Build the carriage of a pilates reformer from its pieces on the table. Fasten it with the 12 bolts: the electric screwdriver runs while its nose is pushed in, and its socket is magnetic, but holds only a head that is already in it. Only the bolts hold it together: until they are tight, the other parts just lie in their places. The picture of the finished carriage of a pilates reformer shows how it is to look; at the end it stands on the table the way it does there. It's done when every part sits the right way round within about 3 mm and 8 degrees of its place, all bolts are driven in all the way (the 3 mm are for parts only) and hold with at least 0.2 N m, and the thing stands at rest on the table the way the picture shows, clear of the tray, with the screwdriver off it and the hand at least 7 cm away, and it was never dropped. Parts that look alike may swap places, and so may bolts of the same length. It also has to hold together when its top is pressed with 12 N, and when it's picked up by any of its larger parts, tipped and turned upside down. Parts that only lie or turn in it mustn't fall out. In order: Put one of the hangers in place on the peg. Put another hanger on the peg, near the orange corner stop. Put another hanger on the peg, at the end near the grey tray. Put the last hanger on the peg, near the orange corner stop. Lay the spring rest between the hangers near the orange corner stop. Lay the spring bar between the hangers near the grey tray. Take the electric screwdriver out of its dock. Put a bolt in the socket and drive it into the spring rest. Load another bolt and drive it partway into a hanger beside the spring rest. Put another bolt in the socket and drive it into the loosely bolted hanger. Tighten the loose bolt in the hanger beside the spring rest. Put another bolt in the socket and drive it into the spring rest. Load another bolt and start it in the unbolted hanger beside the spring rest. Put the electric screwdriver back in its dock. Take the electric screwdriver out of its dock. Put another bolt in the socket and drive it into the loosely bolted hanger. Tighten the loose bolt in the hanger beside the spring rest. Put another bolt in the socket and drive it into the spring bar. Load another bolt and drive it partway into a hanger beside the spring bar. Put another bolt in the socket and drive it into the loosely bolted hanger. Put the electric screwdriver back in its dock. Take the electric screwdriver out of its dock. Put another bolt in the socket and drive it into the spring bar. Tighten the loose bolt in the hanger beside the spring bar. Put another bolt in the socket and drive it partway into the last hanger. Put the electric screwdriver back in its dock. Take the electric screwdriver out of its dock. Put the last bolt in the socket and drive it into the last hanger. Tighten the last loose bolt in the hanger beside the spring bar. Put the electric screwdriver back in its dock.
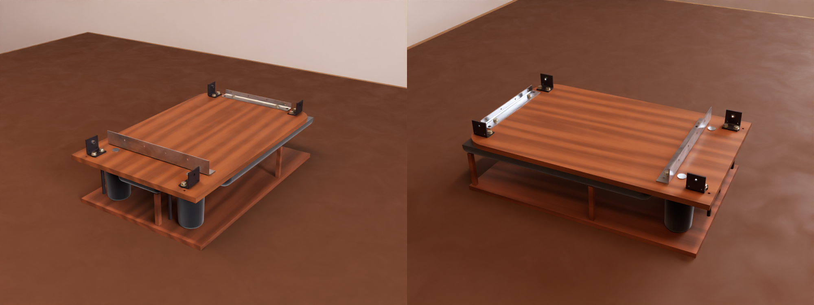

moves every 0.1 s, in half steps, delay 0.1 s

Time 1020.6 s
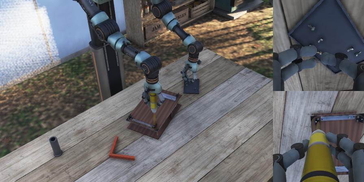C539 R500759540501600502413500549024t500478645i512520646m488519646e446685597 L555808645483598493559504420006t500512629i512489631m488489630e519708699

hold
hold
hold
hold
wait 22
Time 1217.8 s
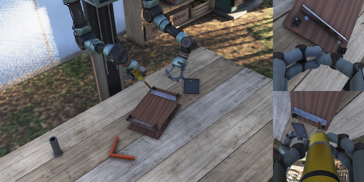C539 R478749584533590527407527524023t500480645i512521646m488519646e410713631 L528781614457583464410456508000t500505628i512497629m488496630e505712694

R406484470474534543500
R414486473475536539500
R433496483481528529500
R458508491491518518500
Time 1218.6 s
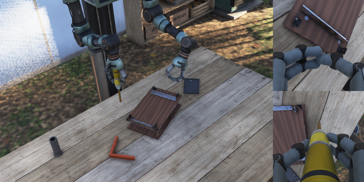C539 R454748577502600501413501550023t500479645i512521646m488519646e407713637 L528781614457583464410456508000t500505628i512497629m488496630e505712694

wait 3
R499496502
hold
hold
B500504500
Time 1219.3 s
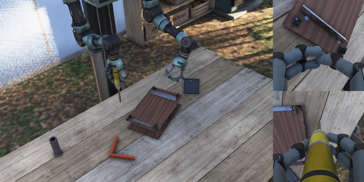C539 R454748577501600501413501550023t500479645i512521646m488519646e408713637 L528781614457583464410456508000t500505628i512497629m488496630e505712694

B500514500
B500527500
B500540501
B500550501
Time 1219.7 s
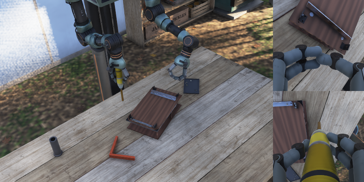C539 R461748582502600502413501550023t500479645i512521646m488519646e416713644 L535781620457583465410457507000t500505628i512497629m488496630e513712701

B500558501
B500562500
L497498501 B500562501
B500561501
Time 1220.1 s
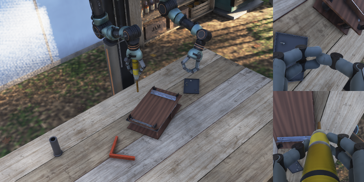C539 R484748600501600501413501549023t500479645i512521646m488519646e437713660 L557781637457583464410456507000t500505628i512497629m488496630e534712717

B500557501
B500549500
B500541500
B500530500
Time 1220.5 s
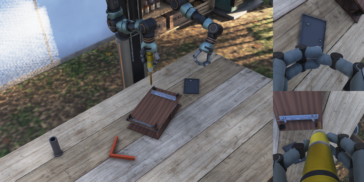C539 R502748615501600501413500549023t500479645i512521646m488519646e454713675 L575781652457583464410456507000t500505628i512497629m488496630e551712732

B500516501
hold
hold
hold
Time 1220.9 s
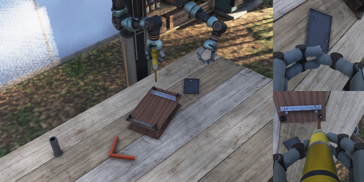C539 R504748617501600501413501549023t500479645i512521646m488519646e457713677 L578781654457583464410456507000t500505628i512497629m488496630e554712734

hold
hold
hold
hold
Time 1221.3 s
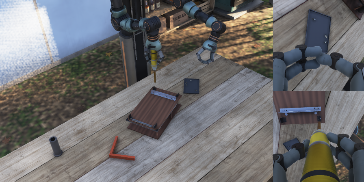C539 R504748617501600501413501549023t500479645i512521646m488519646e457713677 L578781654457583464410456507000t500505628i512497629m488496630e554712734

hold
hold
hold
hold
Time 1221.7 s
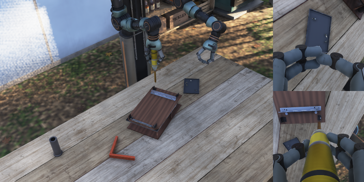C539 R504748616502600501413501549023t500479645i512521646m488519646e457713677 L577781654457583464410456507000t500505628i512497629m488496630e554712734

hold
hold
hold
hold
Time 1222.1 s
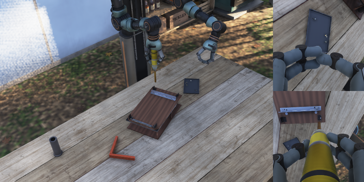C539 R504748617501600501413501549023t500479645i512521646m488519646e457713677 L578781654457583464410456507000t500505628i512497629m488496630e554712734

hold
hold
hold
hold
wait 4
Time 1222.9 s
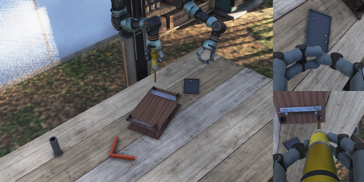C539 R504748617501600501413501549023t500479645i512521646m488519646e457713677 L577781654457583464410456507000t500505628i512497629m488496630e554712734

hold
hold
hold
hold
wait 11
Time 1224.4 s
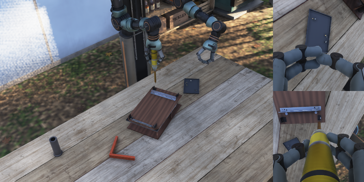C539 R504748617501600501413501549023t500479645i512521646m488519646e457713677 L577781654457583464410456507000t500505628i512497629m488496630e554712734

hold
hold
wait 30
R497506501
R498520499
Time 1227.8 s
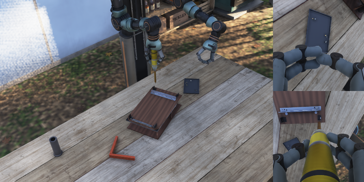C539 R504748617502600501413501549023t500479645i512521646m488519646e457713677 L578781654457583464410456507000t500505628i512497629m488496630e554712734

R498528499
R498526499
R498522499
R497518501
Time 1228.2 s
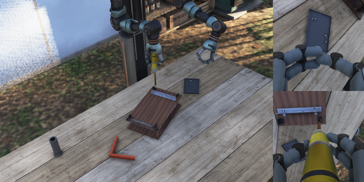C539 R504755616501600501413501549023t500479645i512521646m488519646e455713677 L577781654457583464410456507000t500505628i512497629m488496630e554712734

R498510504
R499502502
hold
hold
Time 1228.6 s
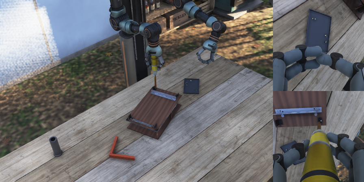C539 R504757616502600501413501549023t500479645i512521646m488519646e455713677 L577781654457583464410456507000t500505628i512497629m488496630e554712734

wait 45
R497498501
hold
R498500504
hold
R499500502
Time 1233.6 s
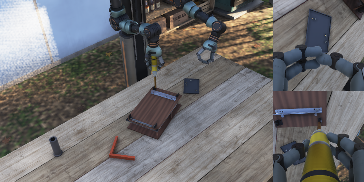C539 R504758616501600501413501549023t500479645i512521646m488519646e455713677 L577781654457583464410456507000t500505628i512497629m488496630e554712734

hold
hold
hold
hold
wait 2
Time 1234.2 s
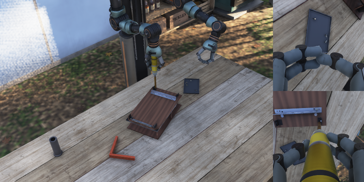C539 R504758616501600501413501549023t500480645i512521646m488519646e455713677 L577781654457583464410456507000t500505628i512497629m488496630e554712734

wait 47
R499494502
R499492502
hold
hold
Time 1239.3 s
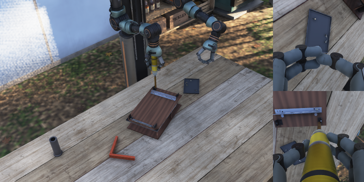C539 R504757616501600501413501549023t500479645i512521646m488519646e455713677 L578781654457583464410456507000t500505628i512497629m488496630e554712734

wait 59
R497498501
R497500501
R499500502
hold
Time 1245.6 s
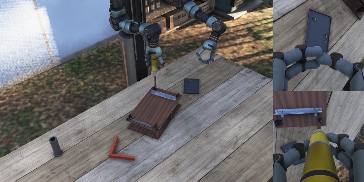C539 R504758616501600501413501549023t500479645i512521646m488519646e455713677 L577781654457583464410456507000t500505628i512497629m488496630e554712734

R499498502
hold
hold
hold
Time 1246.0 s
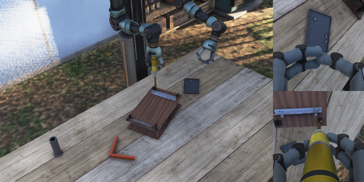C539 R504758616501600501413501549023t500479645i512521646m488519646e455713677 L578781654457583464410456507000t500505628i512497629m488496630e554712734

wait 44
R499498502
R497500503
R497500503
R499500502
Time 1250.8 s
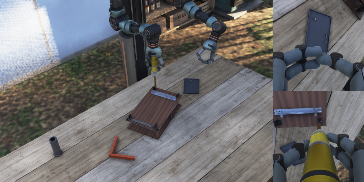C539 R504759616501600501413501549023t500479645i512521646m488519646e454713677 L578781654457583464410456507000t500505628i512497629m488496630e554712734

R499500502
hold
R499498502
hold
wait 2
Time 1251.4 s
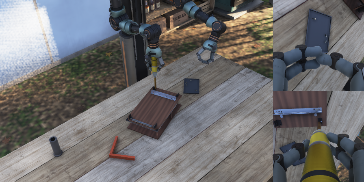C539 R504759616501600501413501549023t500479645i512521646m488519646e454713677 L577781654457583464410456507000t500505628i512497629m488496630e554712734

hold
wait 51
R497502501
R497504501
R499508502
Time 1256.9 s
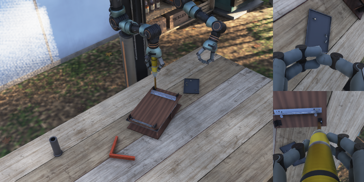C539 R504759616502600501413501549023t500480645i512521646m488519646e454713677 L577781654457583464410456507000t500505628i512497629m488496630e554712734

R499510502
hold
hold
hold
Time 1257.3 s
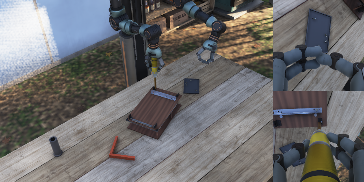C539 R504760616501600501413501549023t500480645i512521646m488519646e454713677 L577781654457583464410456507000t500505628i512497629m488496630e554712734

hold
hold
hold
hold
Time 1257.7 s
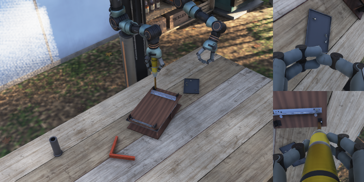C539 R504760616501600501413501549023t500480645i512521646m488519646e454713677 L578781654457583464410456507000t500505628i512497629m488496630e554712734

R497506501
hold
hold
hold
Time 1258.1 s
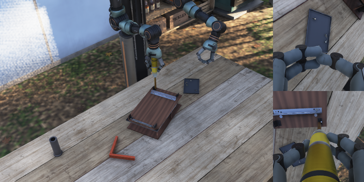C539 R504760616501600501413501549023t500480645i512521646m488519646e454713677 L578781654457583464410456507000t500505628i512497629m488496630e554712734

R497502503
R497496503
R499494502
hold
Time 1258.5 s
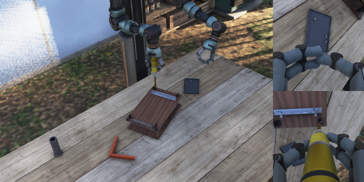C539 R504760616501600501413501549023t500480645i512521646m488519646e454713677 L578781654457583464410456507000t500505628i512497629m488496630e554712734

hold
hold
hold
hold
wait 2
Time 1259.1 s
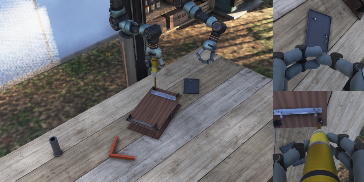C539 R504760616501600501413501549023t500480645i512521646m488519646e454713677 L577781654457583464410456507000t500505628i512497629m488496630e554712734

hold
hold
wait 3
R497498501
hold
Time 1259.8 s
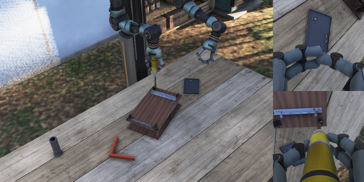C539 R504760616501600501413501549023t500480645i512521646m488519646e454713677 L577781654457583464410456507000t500505628i512497629m488496630e554712734

hold
hold
hold
hold
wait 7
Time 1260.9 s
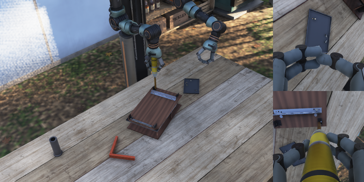C539 R504760616502600501413501549023t500480645i512521646m488519646e454713677 L578781654457583464410456507000t500505628i512497629m488496630e554712734

hold
hold
hold
hold
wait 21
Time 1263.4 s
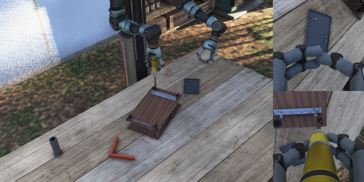C539 R504760616502600501413501549023t500480645i512521646m488519646e454713677 L578781654457583464410456507000t500505628i512497629m488496630e554712734

hold
hold
hold
hold
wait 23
